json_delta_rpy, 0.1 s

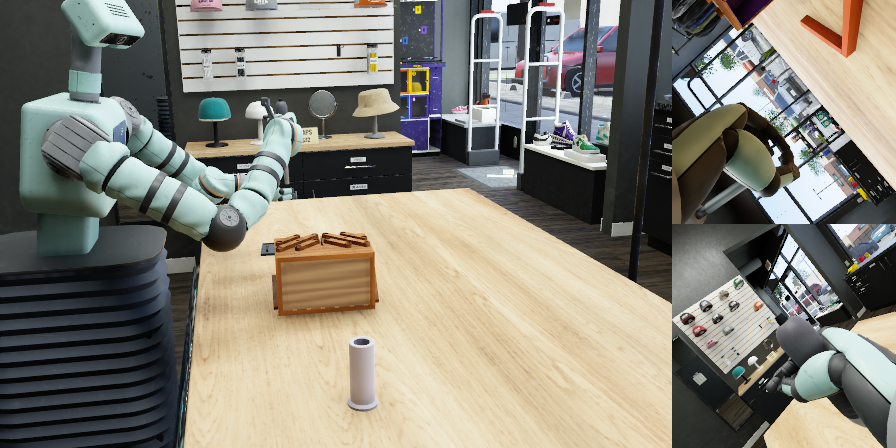R 461 133 367, -55 84 2, 83 54 8, 0, tips 11 45 98, 17 26 97, 5 35 64. L 500 105 178, 69 70 -17, -71 70 1, 0, tips 15 -34 90, 16 -44 92, 6 -37 59. Base. Camera 354 -1507 543, 16 95 -27, 99 -17 -3

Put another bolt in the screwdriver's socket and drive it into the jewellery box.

{"right": {"position": {"x": 0.6, "y": 3.6, "z": 0.0}, "rotation": {"roll": -0.8, "pitch": 0.5, "yaw": 0.0}}}
